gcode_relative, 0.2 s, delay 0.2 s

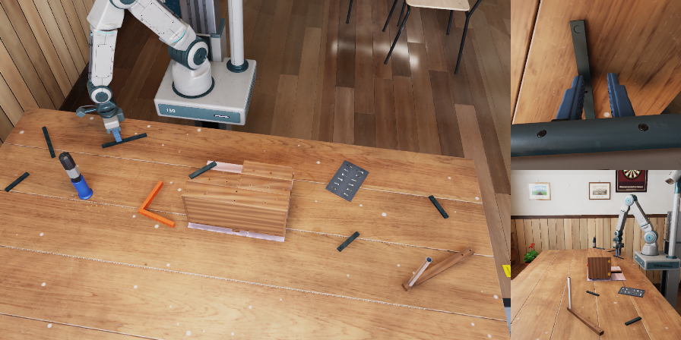R 314 -231 786, -1 0 -100, -87 -50 1, 26. Base. Camera 1256 423 1937, -60 -9 -80, -15 99 0

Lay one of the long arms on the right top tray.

G91 G1 X1.5 Y1.2 Z-4.9
